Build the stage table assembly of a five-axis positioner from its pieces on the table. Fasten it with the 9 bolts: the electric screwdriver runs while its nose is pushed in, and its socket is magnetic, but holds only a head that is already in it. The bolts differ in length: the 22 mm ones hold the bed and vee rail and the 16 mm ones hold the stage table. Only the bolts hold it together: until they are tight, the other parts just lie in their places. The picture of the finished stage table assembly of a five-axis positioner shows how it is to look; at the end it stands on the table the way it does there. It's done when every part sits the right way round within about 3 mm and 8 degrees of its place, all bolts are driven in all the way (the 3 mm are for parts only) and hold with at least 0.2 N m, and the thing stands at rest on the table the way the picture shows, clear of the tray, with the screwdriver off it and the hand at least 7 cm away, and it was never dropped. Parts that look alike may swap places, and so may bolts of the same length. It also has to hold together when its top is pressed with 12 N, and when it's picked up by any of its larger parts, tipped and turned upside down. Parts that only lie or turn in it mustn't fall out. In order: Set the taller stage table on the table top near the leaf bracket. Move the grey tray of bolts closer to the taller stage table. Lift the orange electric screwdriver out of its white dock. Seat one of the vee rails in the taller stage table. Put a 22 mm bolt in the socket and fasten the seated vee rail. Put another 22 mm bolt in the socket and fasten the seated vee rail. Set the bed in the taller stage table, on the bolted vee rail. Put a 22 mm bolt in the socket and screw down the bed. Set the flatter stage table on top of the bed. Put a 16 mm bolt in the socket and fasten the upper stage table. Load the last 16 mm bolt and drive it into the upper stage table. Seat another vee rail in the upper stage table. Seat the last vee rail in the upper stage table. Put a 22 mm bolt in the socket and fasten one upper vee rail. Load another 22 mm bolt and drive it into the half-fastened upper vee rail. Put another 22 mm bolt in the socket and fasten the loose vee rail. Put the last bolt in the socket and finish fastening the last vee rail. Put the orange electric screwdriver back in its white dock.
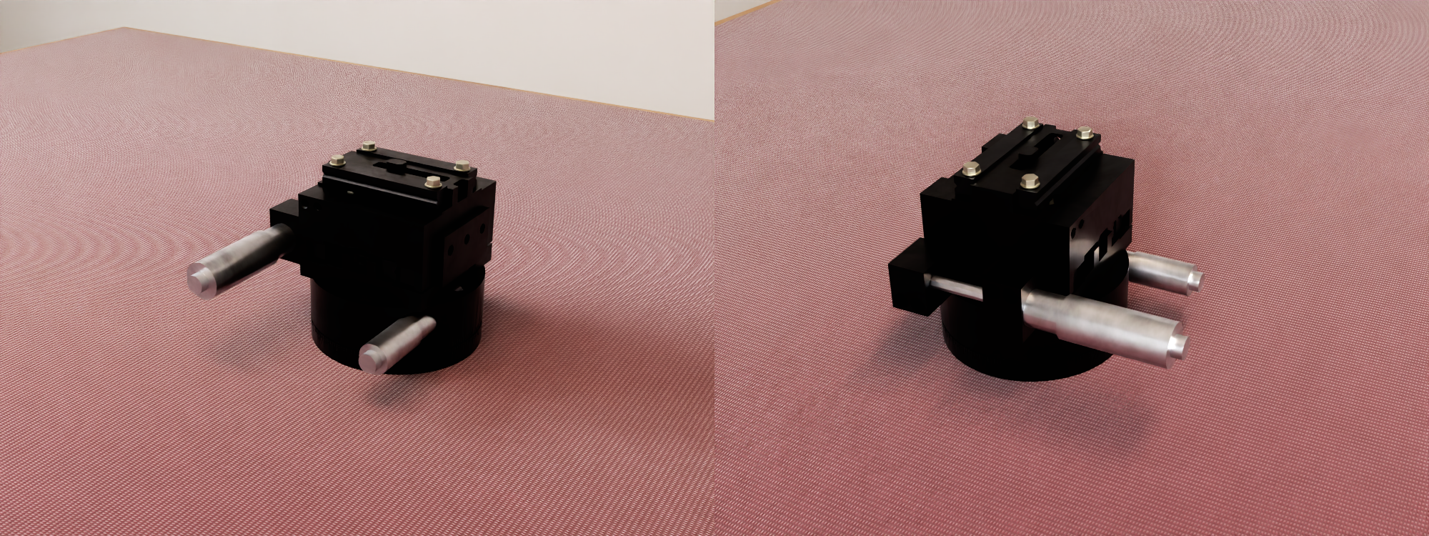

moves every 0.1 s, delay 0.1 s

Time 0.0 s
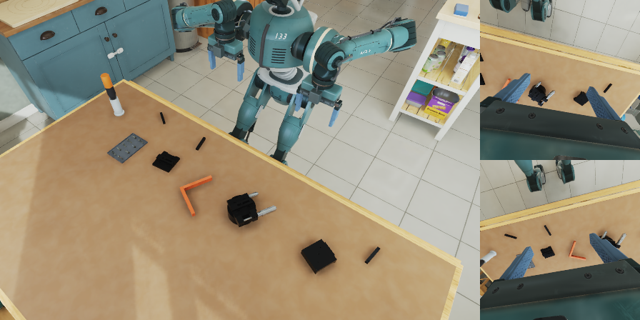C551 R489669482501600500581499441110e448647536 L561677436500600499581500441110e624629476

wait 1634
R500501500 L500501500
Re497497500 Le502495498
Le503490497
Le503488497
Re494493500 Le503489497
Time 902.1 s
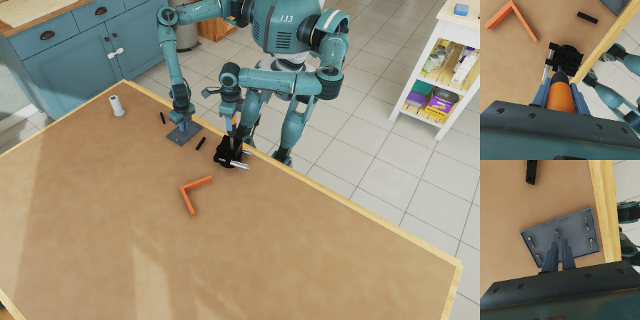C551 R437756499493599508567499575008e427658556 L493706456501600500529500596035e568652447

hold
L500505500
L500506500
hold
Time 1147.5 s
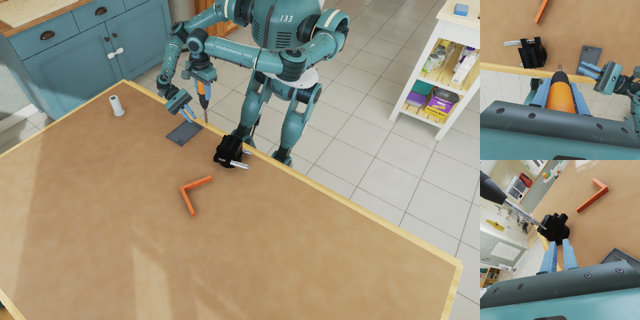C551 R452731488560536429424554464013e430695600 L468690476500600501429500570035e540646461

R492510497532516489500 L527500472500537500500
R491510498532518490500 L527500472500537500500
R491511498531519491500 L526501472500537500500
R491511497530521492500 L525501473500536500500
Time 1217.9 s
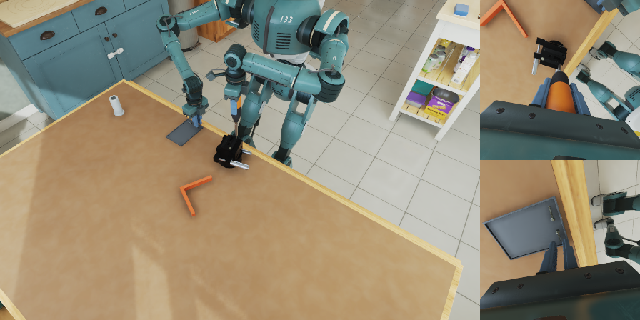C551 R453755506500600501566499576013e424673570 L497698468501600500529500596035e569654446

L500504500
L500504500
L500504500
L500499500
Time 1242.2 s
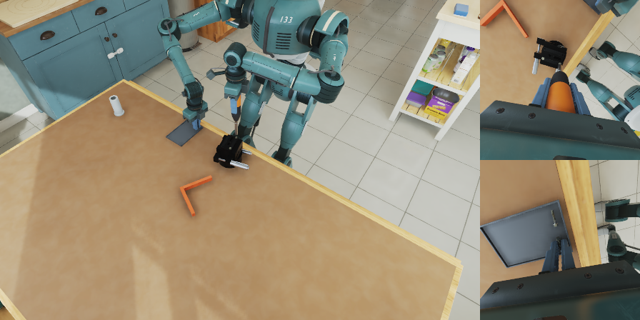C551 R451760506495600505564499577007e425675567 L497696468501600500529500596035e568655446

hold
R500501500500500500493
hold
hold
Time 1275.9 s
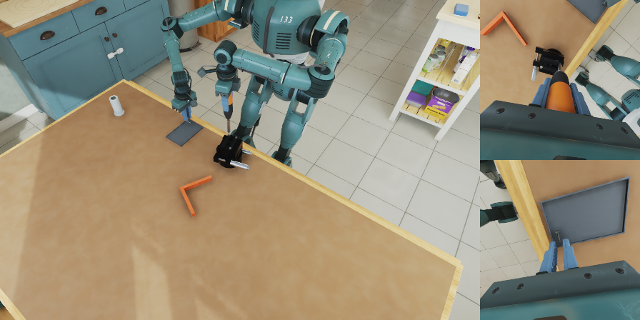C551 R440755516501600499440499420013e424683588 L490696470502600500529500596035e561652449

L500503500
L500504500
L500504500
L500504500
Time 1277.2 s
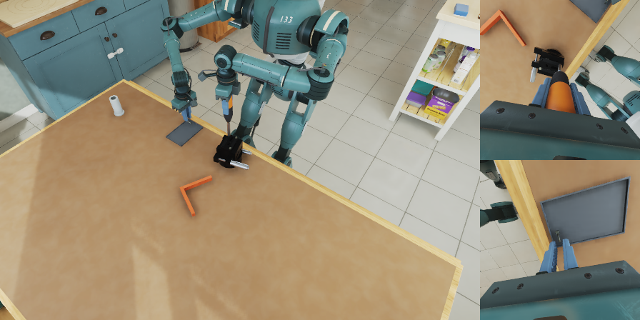C551 R440755516501600499440499420013e424683588 L489700470502600500529500596035e561654449

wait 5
L500502500
L500503500
L500505500
L500505500
hold
L500504500
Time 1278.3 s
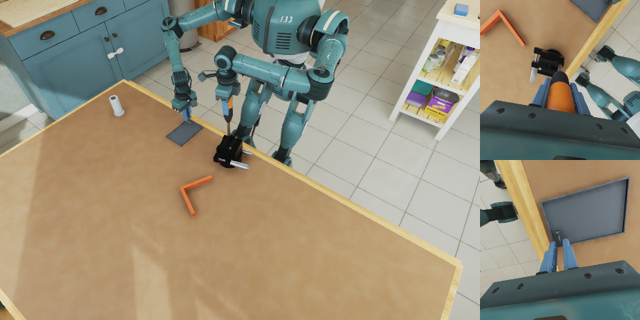C551 R440755516501600499440499420013e424683588 L490700470502600500529500596035e561654449

L500505500
hold
L500505500
hold
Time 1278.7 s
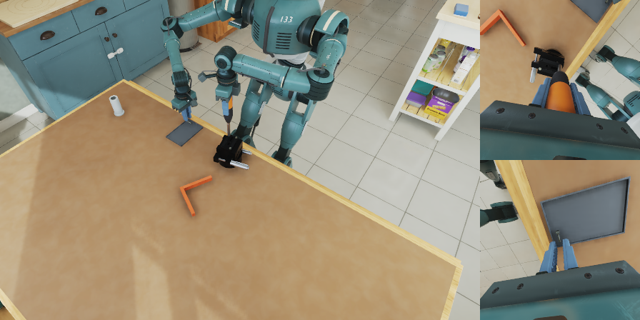C551 R440755516501600499440499420013e424683588 L490701470502600500529500596035e561655449

L500505500
hold
L500505500
L499505500
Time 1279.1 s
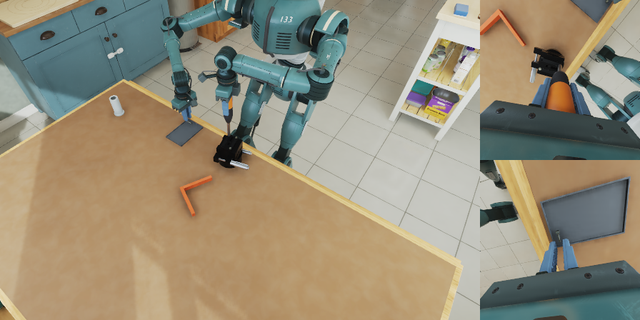C551 R440755516501600499440499420013e424683588 L489701470502600500529500596035e561655449

hold
L500505500
hold
L500505500
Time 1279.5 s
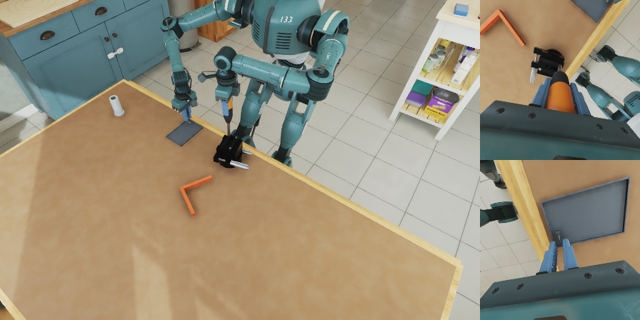C551 R440755516501600499440499420013e424683588 L489701471502600500529500596035e561655449

L500506500
hold
L500505500
hold
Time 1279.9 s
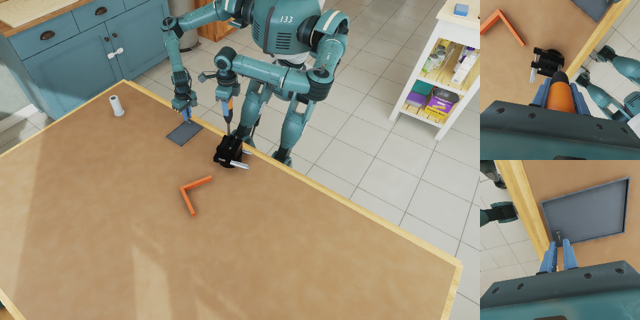C551 R440755516501600499440499420013e424683588 L489701471502600499529500596035e561655449

L500505500
hold
L500506500
hold
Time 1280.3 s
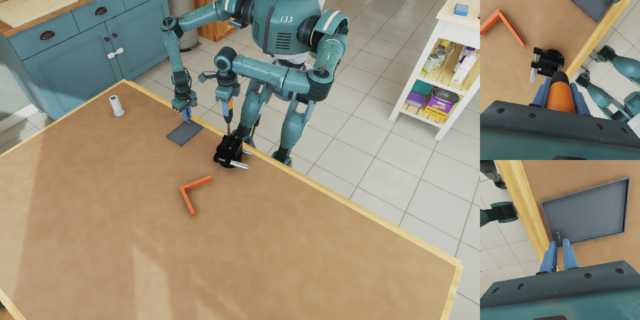C551 R440755516501600499440499420013e424683588 L489702471502600499529500596035e561655449

hold
hold
hold
hold
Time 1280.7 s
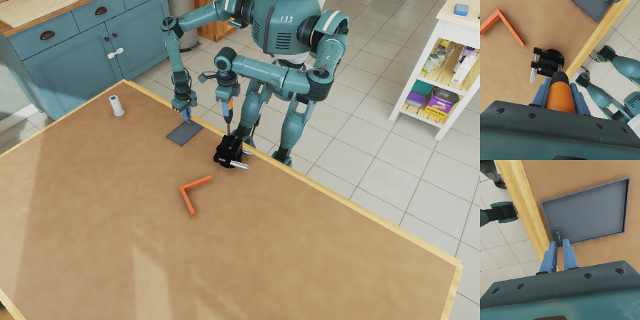C551 R440755516501600499440499420013e424683588 L489702471502600499529500596035e561655449

L500506500
hold
hold
hold
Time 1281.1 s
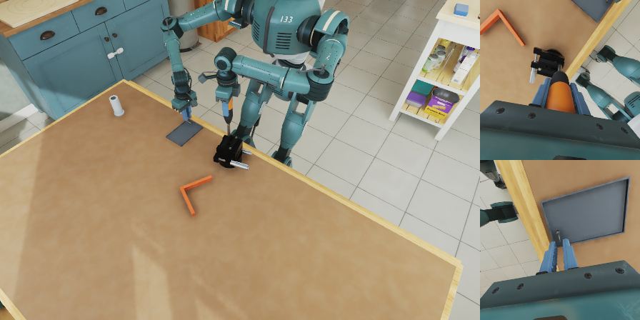C551 R440755516501600499440499420013e424683588 L489702471502600499529500596035e561655449

hold
hold
L500506500
hold
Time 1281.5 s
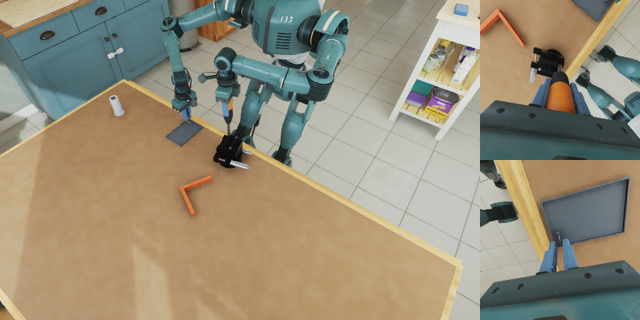C551 R440755516501600499440499420013e424683588 L489702471502600499529500596035e561655449

hold
hold
hold
L500506500
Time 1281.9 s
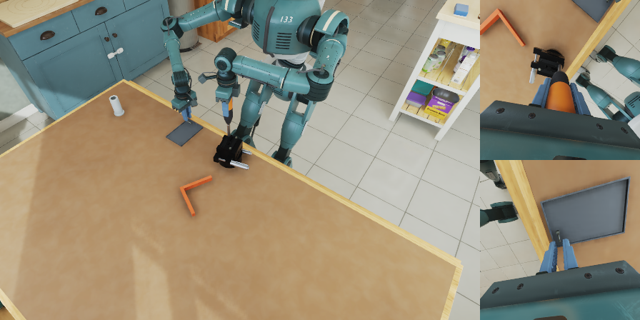C551 R440755516501600499440499420013e424683588 L489702471502600499529500596035e561655449

hold
hold
hold
hold
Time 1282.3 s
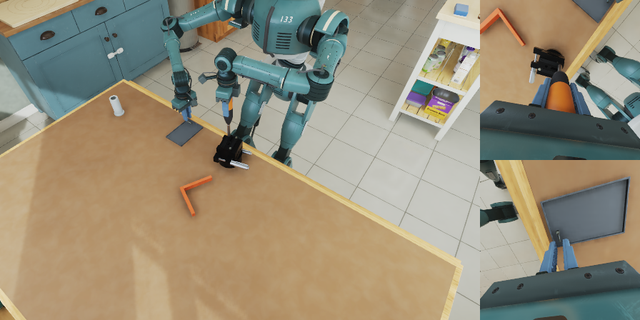C551 R440755516501600499440499420013e424683588 L490702471502600499529500596035e561655449

L500506500
hold
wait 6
Le500518500
Re500500500
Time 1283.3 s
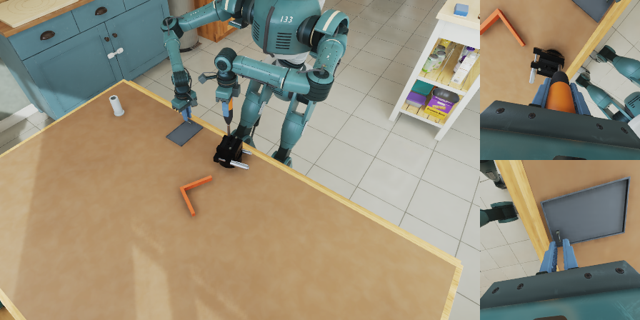C551 R440755516501600499440499420013e424683588 L490702471501600499529500596035e561655449

Le501509500
hold
hold
hold
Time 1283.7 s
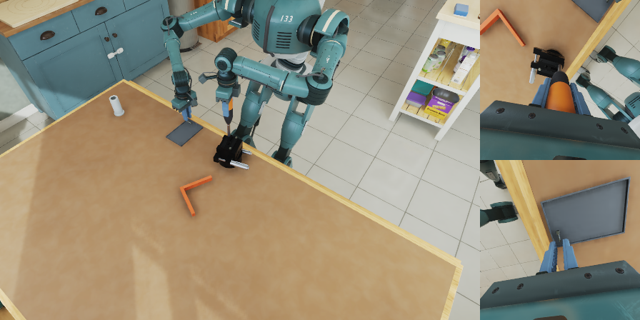C551 R440755516501600499440499420013e424683588 L490702471501600499529500596035e561659449

hold
hold
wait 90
R500501499 L500505499
R503503497500501500500 L500498500
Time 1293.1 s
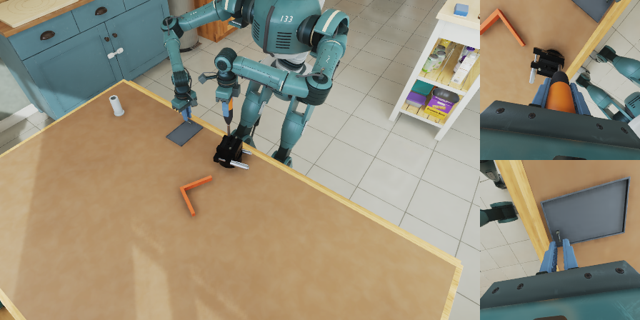C551 R440755516501600499440499420013e424683588 L490702471501600499529500596035e561659449

R506506495501502501500 L499492500
R506507496 L499489500
R504506497 L500486500
R502505499 L500488501500500501500
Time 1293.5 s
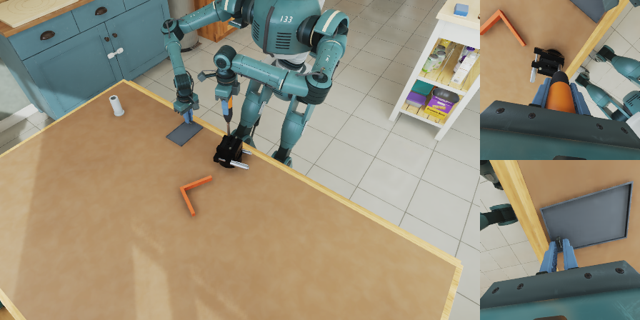C551 R442757515500600500438500421013e424684585 L489699470502600500529500596035e560658449

R501505500 L501493501
R500504500 L501495500
R500502500 L500496500
L500497500
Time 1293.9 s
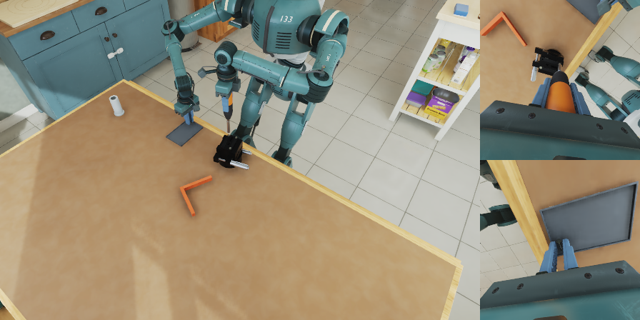C551 R443759514500600500438500421013e425685585 L490696471501600500529500596035e561656449

hold
R500500499500501500495
hold
R500500500
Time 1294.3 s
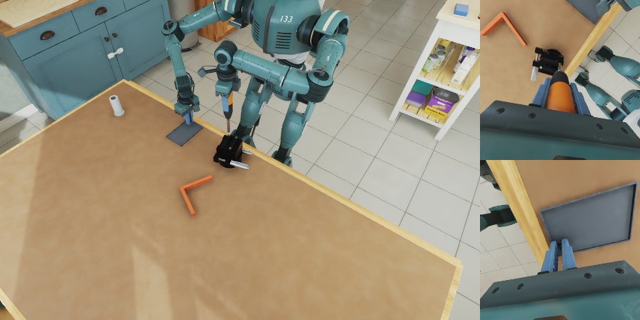C551 R443759514500600500438500422008e425685585 L490696471501600500529500596035e560656449

hold
hold
R499501498
R498500497
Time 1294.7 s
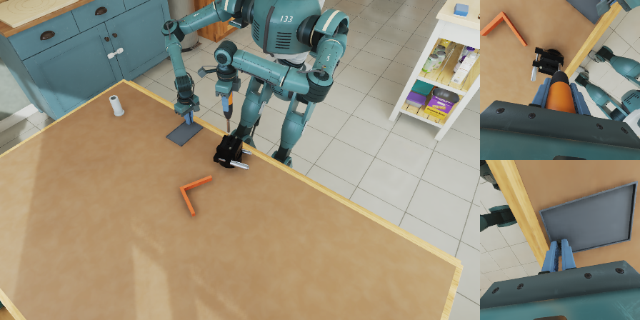C551 R443759514500600500438500422008e425685585 L490696471501600500529500596035e560656449

R498500497
R499500498500500500504
R500500499
hold
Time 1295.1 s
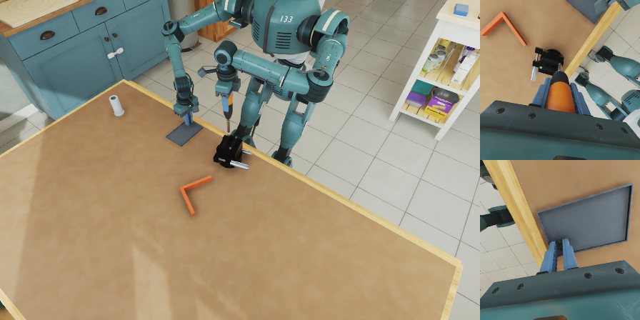C551 R442759513500600500438500422012e425685584 L489696471501600500529500596035e560656449

R498500501498500498500
R497500502497500497500
R497500503497500497500
R498500502498500497500
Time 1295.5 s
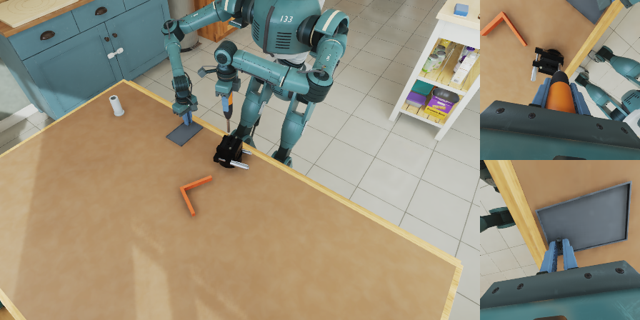C551 R441759514503600496438499422012e425685586 L489696471501600500529500596035e560656449

R498500502499500498500
hold
hold
R501500500500500500497
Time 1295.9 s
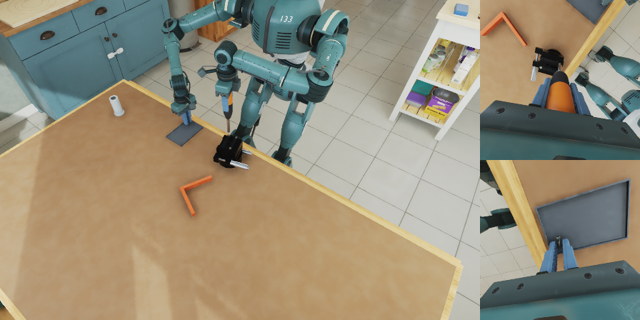C551 R440759514505600495438500422012e424685588 L489696471501600500529500596035e560656449

hold
hold
R500501500
R500503499
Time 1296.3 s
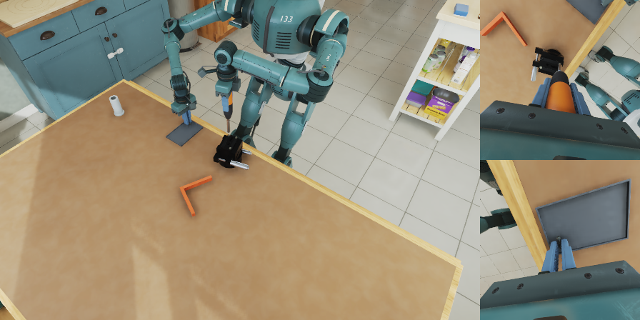C551 R441759514505600495438500422008e424685588 L489696471501600500529500596035e560656449

R501504499
R501503500
hold
hold
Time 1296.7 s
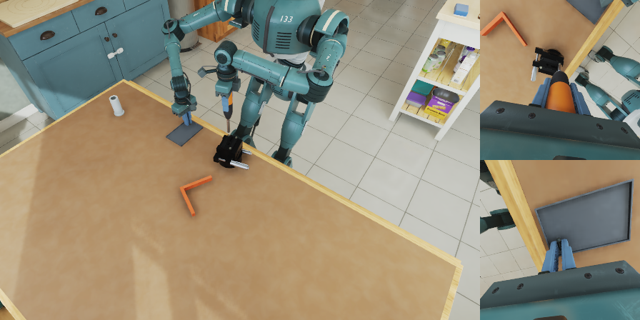C551 R441760514505600495438500422008e425686587 L489696471501600500529500596035e560656449

R500500500500500500492
hold
R500500501
hold
hold
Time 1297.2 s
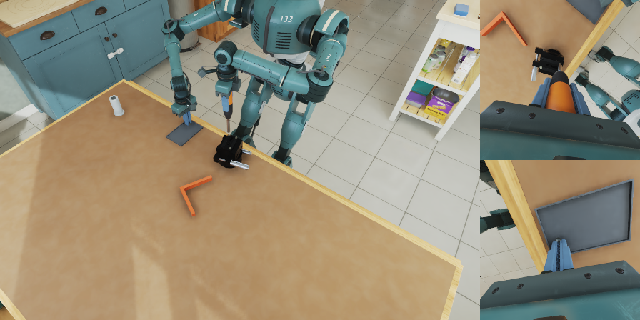C551 R441760514505600495438500422003e425686587 L489696471501600500529500596035e560656449

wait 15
R500499500 L499498501
R500492500 L493496504
R500483499498500499500 L486492507
R503476494493501493500 L476487512e477488511
